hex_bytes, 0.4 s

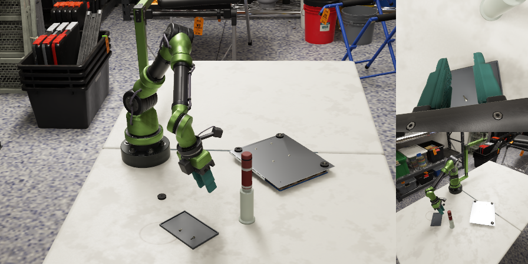R -13 900 1377, 29 95 12, 62 -9 -78, 30. Camera 1019, -2 47 88, 100 4 0

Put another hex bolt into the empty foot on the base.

4699819F38EC518892ACF
